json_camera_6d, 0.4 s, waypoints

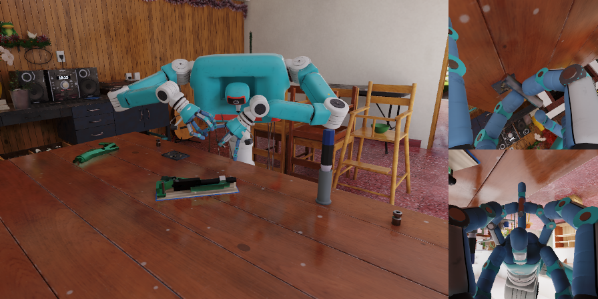R -62 -71 1193, 72 69 10, 59 -68 43, 58, tips 0 -36 123, 35 0 124, 0 36 123, -35 0 123. L -18 -19 1198, -68 65 32, -16 30 -94, 3, tips 0 8 110, 83 0 119, 0 -9 110, -76 0 122. Base. Camera 1216, -2 -95 -30
{"right": {"position": [-0.062, -0.071, 1.193], "rotation": [-0.365, 0.253, 0.896, 0.595, -0.677, 0.433], "gripper": 0.058, "thumb": [0.000, -0.036, 0.123], "index": [0.035, 0.000, 0.124], "middle": [0.000, 0.036, 0.123], "ring": [-0.035, 0.000, 0.123]}, "left": {"position": [-0.018, -0.019, 1.198], "rotation": [0.713, 0.693, 0.105, -0.155, 0.302, -0.941], "gripper": 0.003, "thumb": [0.000, 0.008, 0.110], "index": [0.083, 0.000, 0.119], "middle": [0.000, -0.009, 0.110], "ring": [-0.076, 0.000, 0.122]}, "base": [0.000, 0.000, 0.000]}

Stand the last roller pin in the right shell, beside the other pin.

{"right": {"position": [-0.028, -0.035, 1.196], "rotation": [-0.364, 0.254, 0.896, 0.597, -0.675, 0.433], "gripper": 0.058, "thumb": [0.000, -0.035, 0.123], "index": [0.035, 0.000, 0.123], "middle": [0.000, 0.036, 0.123], "ring": [-0.035, 0.000, 0.123]}, "left": {"position": [-0.019, -0.020, 1.199], "rotation": [0.714, 0.693, 0.104, -0.156, 0.302, -0.941], "gripper": 0.000, "thumb": [0.000, 0.004, 0.107], "index": [0.086, 0.000, 0.117], "middle": [0.000, -0.001, 0.105], "ring": [-0.076, 0.000, 0.122]}, "base": [0.000, 0.000, 0.000]}
